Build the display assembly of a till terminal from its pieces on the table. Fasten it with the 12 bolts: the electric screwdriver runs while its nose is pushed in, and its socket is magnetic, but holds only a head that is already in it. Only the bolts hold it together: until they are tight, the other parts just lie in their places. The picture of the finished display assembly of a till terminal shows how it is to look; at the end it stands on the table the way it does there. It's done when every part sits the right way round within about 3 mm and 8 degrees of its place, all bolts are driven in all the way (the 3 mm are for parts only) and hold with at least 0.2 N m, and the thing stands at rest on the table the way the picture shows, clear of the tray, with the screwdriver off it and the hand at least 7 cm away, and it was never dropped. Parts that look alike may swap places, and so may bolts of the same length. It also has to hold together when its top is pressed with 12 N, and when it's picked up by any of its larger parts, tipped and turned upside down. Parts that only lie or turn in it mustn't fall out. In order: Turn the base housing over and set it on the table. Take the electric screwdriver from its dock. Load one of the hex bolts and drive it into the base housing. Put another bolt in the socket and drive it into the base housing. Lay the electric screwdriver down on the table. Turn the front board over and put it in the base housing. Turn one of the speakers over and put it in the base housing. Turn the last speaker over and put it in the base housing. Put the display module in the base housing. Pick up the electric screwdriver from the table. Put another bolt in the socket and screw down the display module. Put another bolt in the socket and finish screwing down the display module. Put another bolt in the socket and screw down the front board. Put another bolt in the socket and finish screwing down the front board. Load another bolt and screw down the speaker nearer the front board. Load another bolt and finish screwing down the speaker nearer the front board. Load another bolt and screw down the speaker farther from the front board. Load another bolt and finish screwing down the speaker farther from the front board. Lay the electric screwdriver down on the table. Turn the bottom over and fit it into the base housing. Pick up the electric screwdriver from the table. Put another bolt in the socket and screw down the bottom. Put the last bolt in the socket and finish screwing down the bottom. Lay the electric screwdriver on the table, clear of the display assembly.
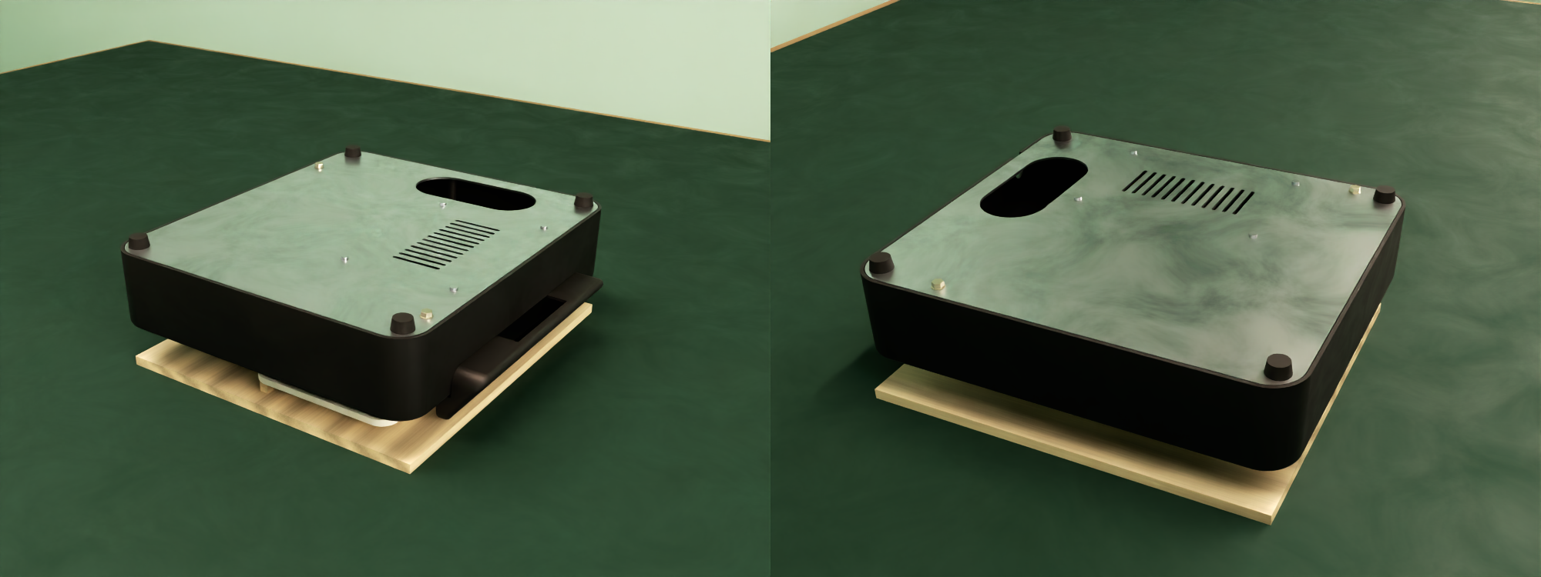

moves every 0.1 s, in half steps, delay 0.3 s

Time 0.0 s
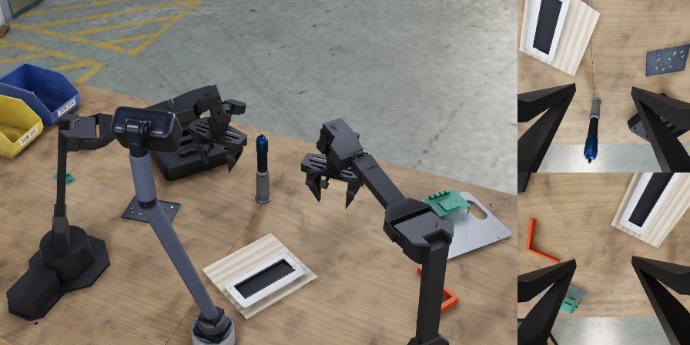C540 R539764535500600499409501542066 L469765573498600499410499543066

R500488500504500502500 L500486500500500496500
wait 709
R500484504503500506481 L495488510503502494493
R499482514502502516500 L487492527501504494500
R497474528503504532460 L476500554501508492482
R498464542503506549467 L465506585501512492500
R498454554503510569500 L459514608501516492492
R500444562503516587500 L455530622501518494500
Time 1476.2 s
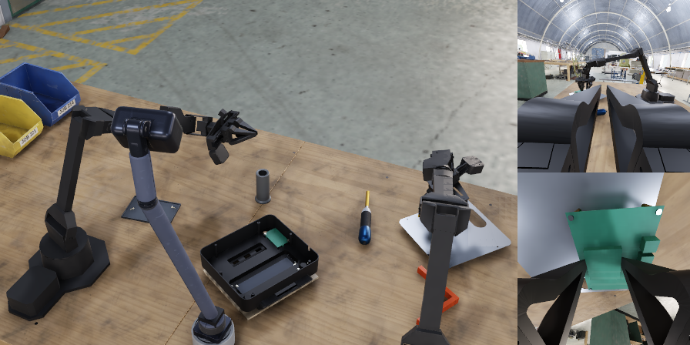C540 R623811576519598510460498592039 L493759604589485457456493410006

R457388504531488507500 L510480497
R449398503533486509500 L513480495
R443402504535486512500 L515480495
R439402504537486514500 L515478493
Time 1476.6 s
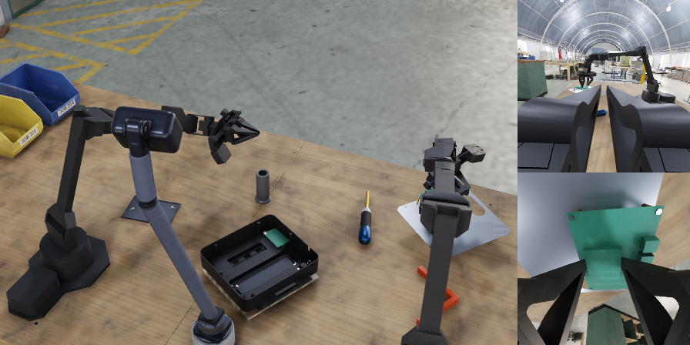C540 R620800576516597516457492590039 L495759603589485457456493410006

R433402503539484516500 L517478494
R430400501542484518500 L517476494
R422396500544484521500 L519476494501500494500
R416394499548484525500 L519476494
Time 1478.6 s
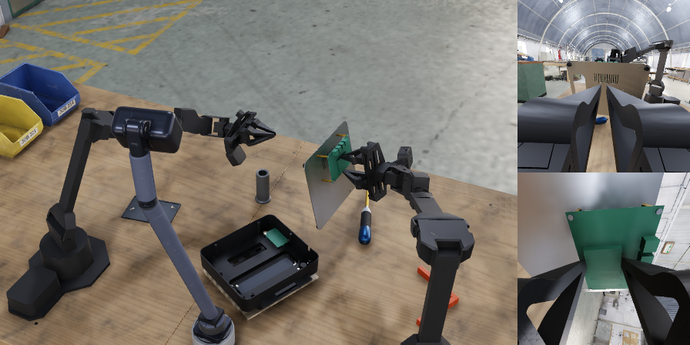C540 R548760573434518573485402511039 L506756599589484457456494411006

R410432491534492556500 L511478495
R420432492533494554500 L508478497
R440438494528496543500
R462442496523498532500 L506478499
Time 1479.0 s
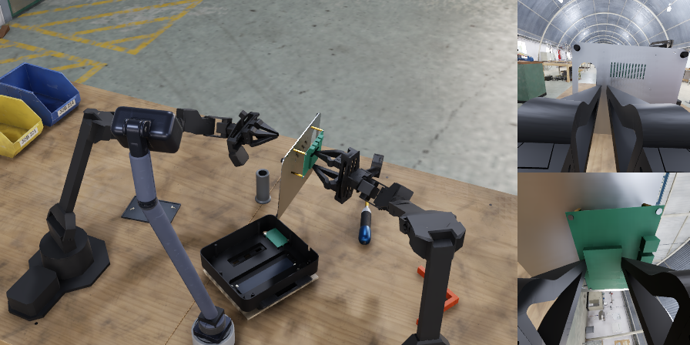C540 R531755572429487569512401493039 L507756598589484457456494411006

R484446498 L506478499
L506478499
L506478499
R504458500509500509500 L506478499
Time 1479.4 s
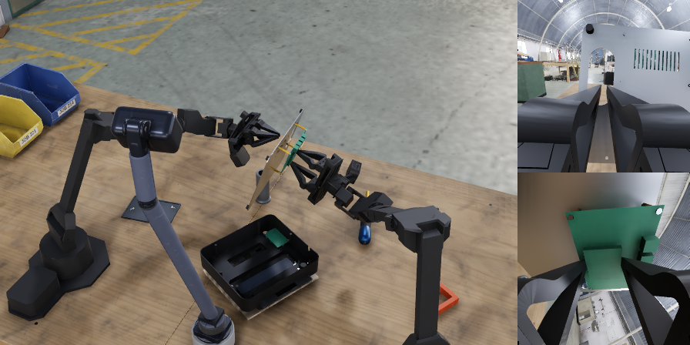C540 R520752571431466565530406483039 L508756597589484457456494411006

L506478499
L506478499
L506478499
hold
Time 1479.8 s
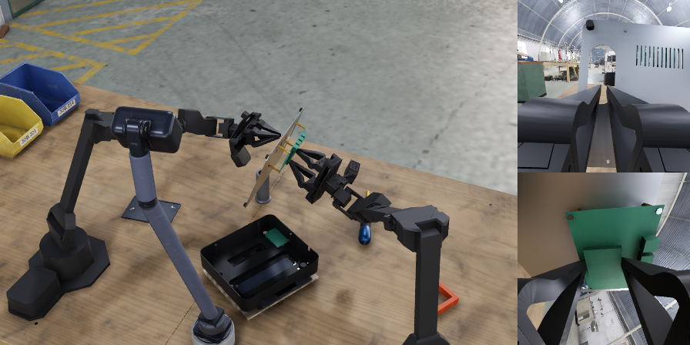C540 R520751571432465565532407482039 L509756597589484457456494411006

hold
hold
hold
hold
hold
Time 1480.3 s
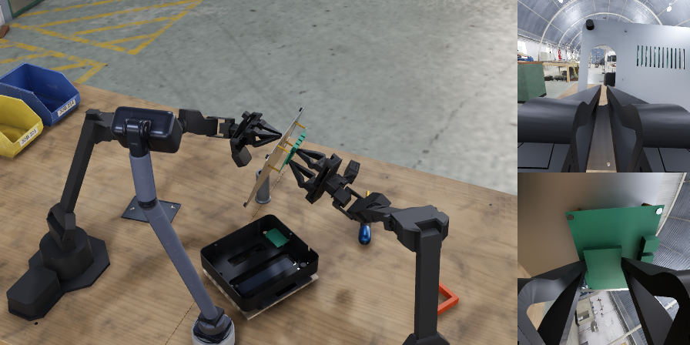C540 R520751571432464565532407482039 L509756597589484457456494411006

hold
R502460498
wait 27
R502458496 L506478499
R505454494 L519476496502500496500
R505452492 L529474491
L531474487
L527476487
R505450490 L523476490
L517476494502498496500
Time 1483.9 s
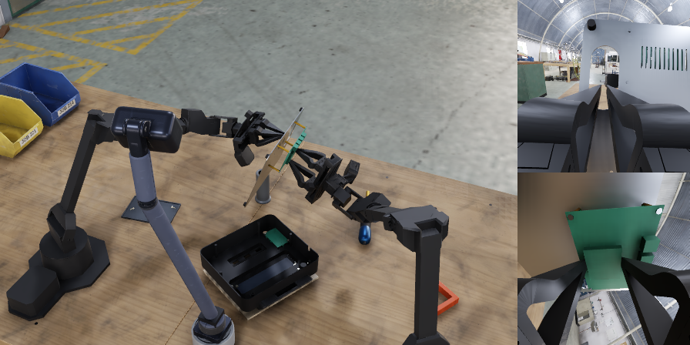C540 R520751571432464565532407483039 L512755597589484457456494410006

hold
hold
hold
L502476500
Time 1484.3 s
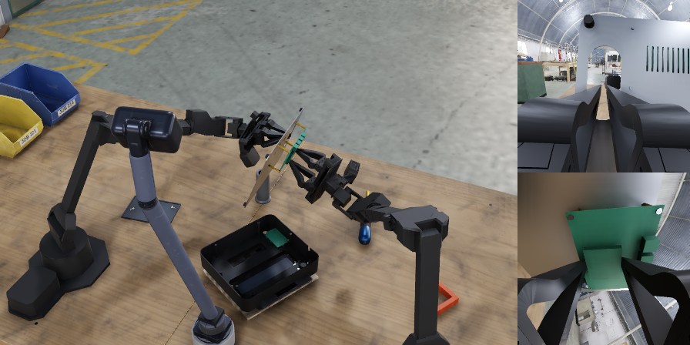C540 R520751572433465565532407483039 L515755595589485457456494410006

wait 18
L500478500502500496539
hold
hold
hold
